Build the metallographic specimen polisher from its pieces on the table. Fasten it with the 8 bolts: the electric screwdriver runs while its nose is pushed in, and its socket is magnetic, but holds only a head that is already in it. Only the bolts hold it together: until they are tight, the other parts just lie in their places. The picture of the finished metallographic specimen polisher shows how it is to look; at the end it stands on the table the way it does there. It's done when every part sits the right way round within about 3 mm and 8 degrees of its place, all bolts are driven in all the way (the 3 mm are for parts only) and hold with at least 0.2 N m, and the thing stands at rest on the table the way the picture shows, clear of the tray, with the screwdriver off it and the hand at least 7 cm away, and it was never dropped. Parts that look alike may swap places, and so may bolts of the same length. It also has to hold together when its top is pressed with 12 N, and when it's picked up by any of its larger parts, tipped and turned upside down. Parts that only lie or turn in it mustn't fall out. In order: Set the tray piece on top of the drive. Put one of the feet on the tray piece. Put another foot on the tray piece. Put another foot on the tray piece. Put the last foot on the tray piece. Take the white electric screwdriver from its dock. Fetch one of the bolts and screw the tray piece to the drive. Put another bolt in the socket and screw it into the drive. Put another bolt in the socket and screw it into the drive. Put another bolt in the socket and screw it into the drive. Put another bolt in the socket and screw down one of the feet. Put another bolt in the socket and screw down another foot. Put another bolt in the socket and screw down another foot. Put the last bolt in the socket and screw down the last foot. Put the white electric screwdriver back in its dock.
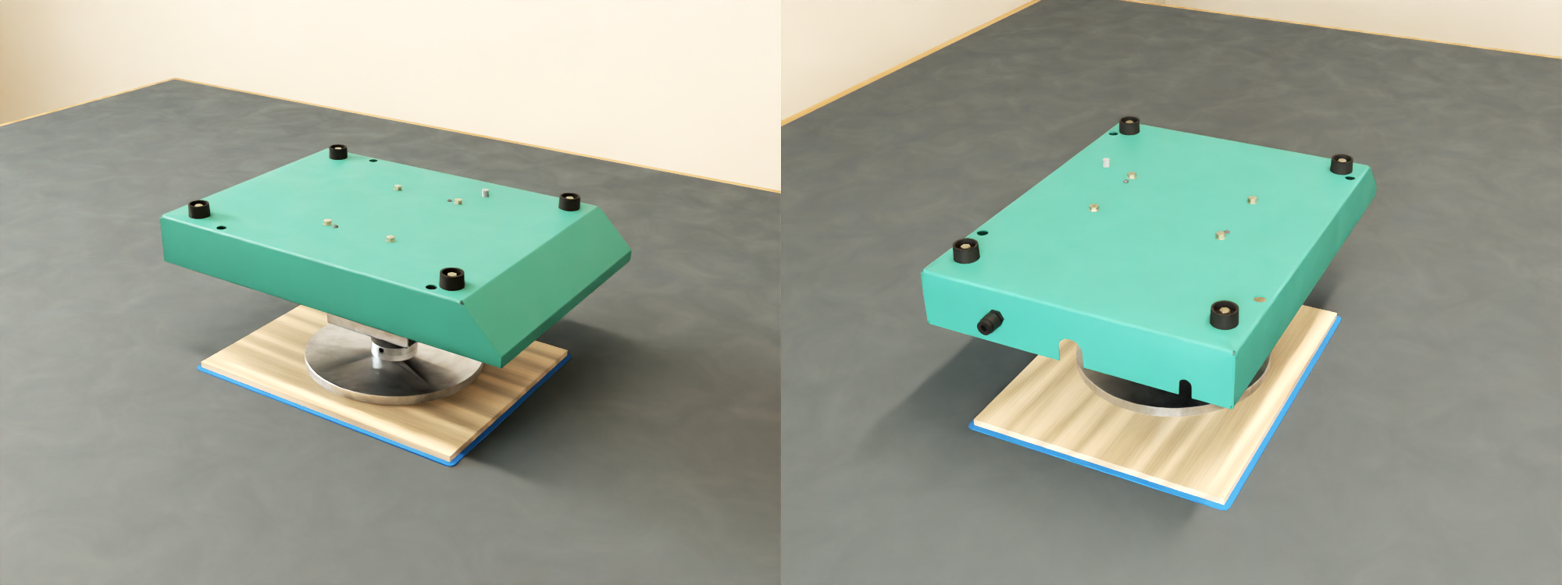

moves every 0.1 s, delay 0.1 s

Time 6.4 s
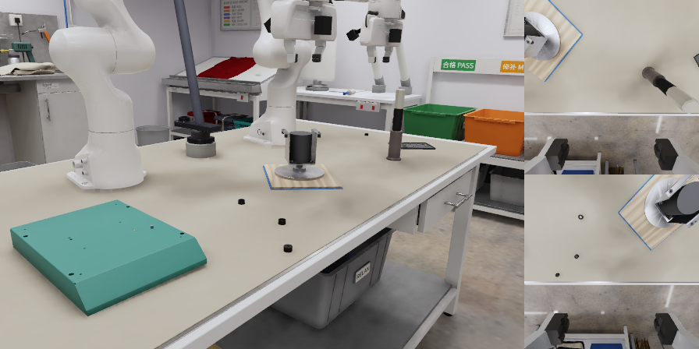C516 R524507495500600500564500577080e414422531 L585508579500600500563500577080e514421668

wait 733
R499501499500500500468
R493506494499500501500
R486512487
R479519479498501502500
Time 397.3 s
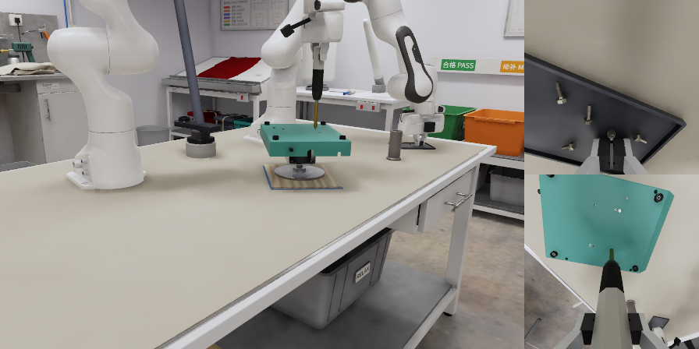C516 R539507557504600501471500596028e423424533 L649585654502600495589500545002e576447650

hold
hold
hold
R499504500
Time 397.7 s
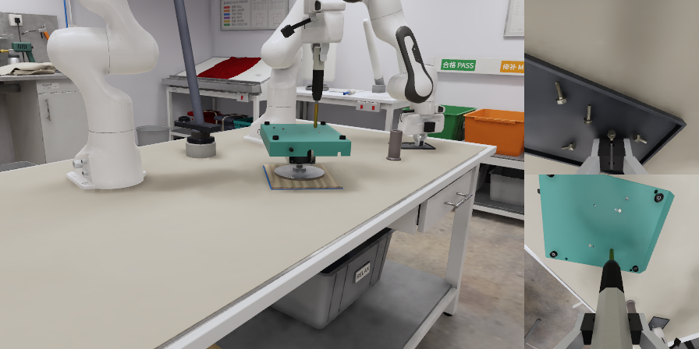C516 R539507557504600501471500596028e424424532 L649585654502600495589500545002e576447650

hold
R498504500
L500498500
R499504499 L500489499500499501500
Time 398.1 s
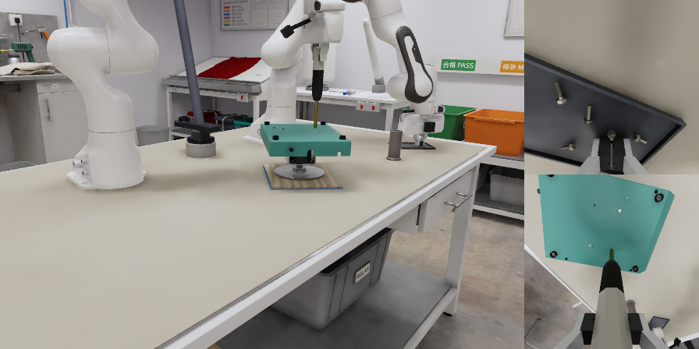C516 R539507557504600501471500596028e424424532 L649585654502600495589500545002e576447650

L498479497500498502500
L492477490500493505500
R499504500 L485482483500487508500
L482485477499485510500
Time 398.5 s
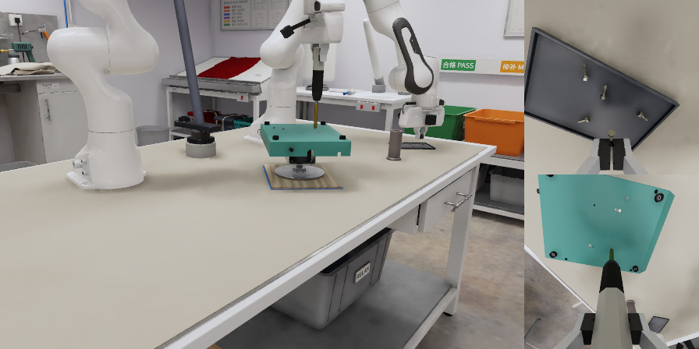C516 R539507556504600501471500596028e424424532 L647578651498600495586505552002e571443649

L482484476499484510500
L482484476500484511500
L482484476500484511500
R499504500 L482486477500485511500
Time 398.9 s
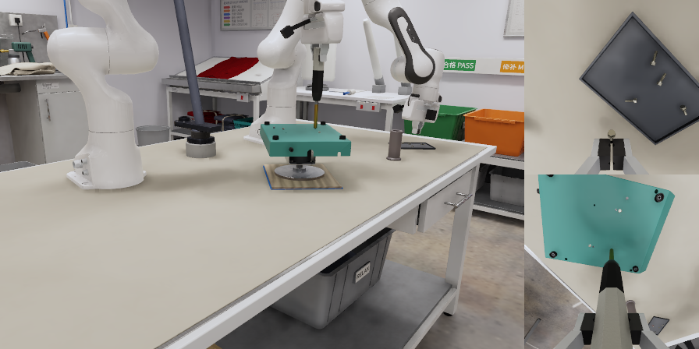C516 R539507557504600501471500596028e424424532 L640571641485599492569516570002e565438647

L482487476501485511500
R499504499 L481488476502485512500
L482488475502485512500
L481488475502485513500
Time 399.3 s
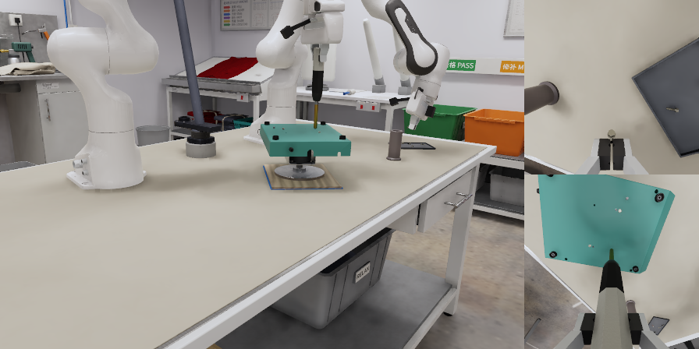C516 R539508557504600501471500596028e424424532 L632565631472595489548524584002e560436646

L480488474502486513500
R499504500 L481489474503487513500
L481490473503487514500
L479490472504487514500
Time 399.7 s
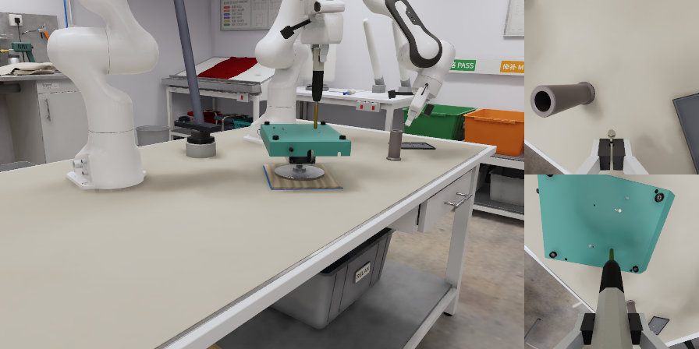C516 R539508557504600501471500596028e424424532 L624561620458589485525527593002e558435645

L478490470504488514500
L477490469504489515500
R499504499 L477491470504489516500
L476492468504490516500e502506488
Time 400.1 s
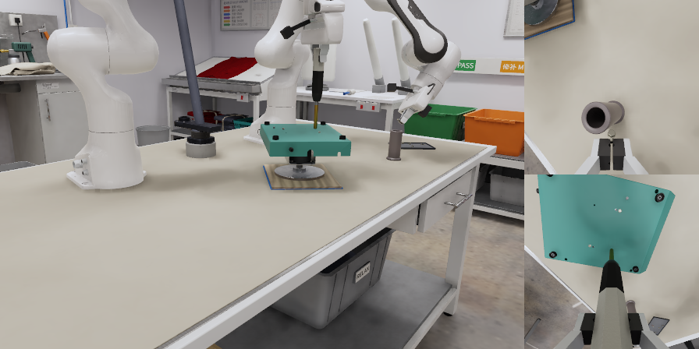C516 R539508557504600501471500596028e424424532 L615556607443580481502524597002e557435643

L474493465504491517500
R499504500 L473494463504492517500
L473493464503493518500
R499504500 L471494461502494518500
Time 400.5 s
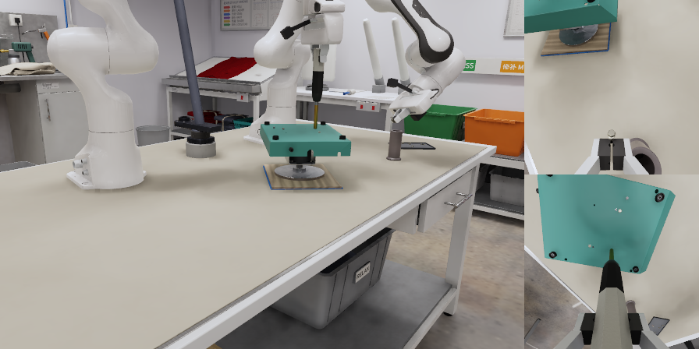C516 R539508557504600501471500596028e424424532 L605554595430568478486517598002e558437638

L469497460502495519500
R499504500 L467498457502496519500
L467499457501497520500
R499504500 L467501455499498520500
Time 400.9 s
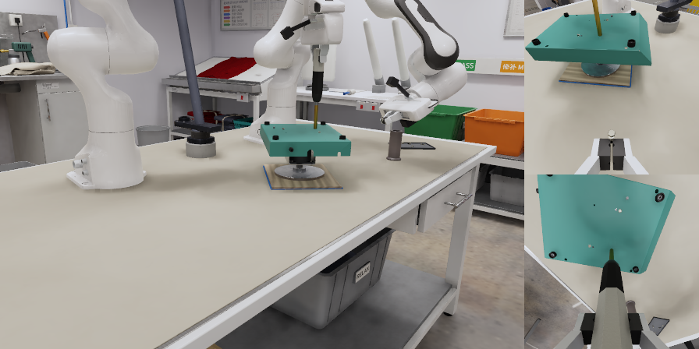C516 R539508557504600501471500596028e424424532 L591551575415546474474506596002e561442632

L468504456498499519500
L469505458498499518500
L470506463498499516500
L472504473498499511500
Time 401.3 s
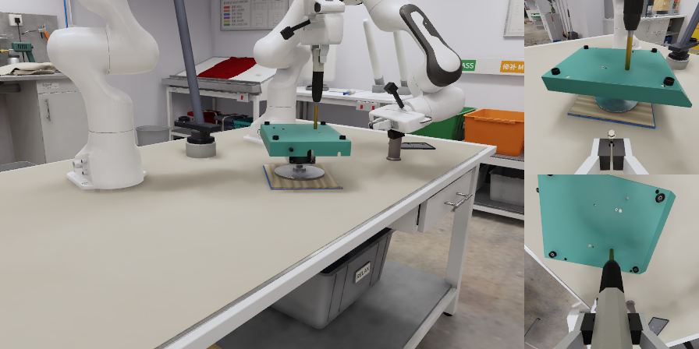C516 R539508557504600501470500595028e424424532 L577553557406522473472500596002e566451624

R499505499 L474501483498499506500
L480498491
R499505500 L485498496e492495497
R499505500 L491498498
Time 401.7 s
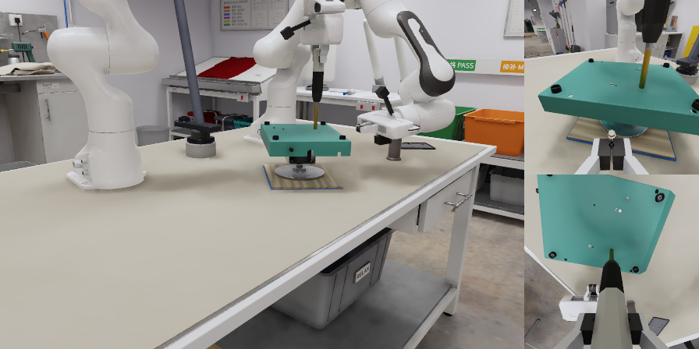C516 R539508556504600501471500596028e424424531 L567553550405514472472500596002e565454620

L494500499
L497499499
hold
L499500499
